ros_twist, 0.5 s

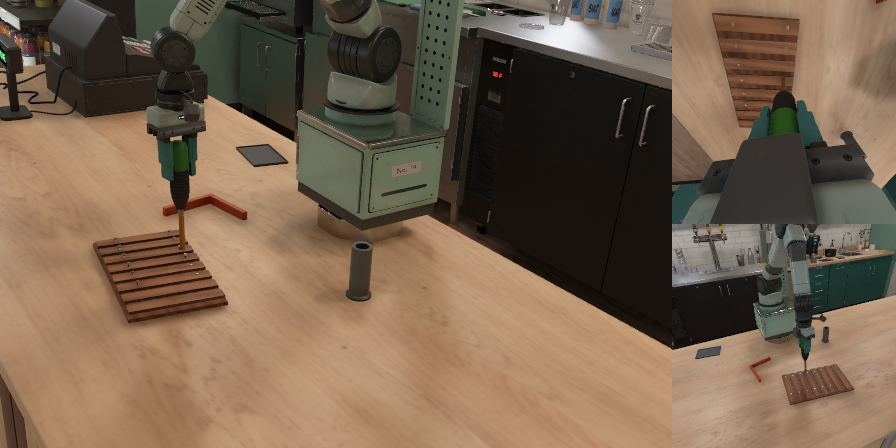R 427 -17 193, -1 4 -100, -100 -8 0, 36. Camera 1018 1282 736, -54 -73 -41, -82 57 6

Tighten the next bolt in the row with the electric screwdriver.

twist: {linear: {x: -0.002, y: 0.005, z: 0.000}, angular: {x: -0.07, y: -0.01, z: 0.00}}
gripper: {position: 0.026}
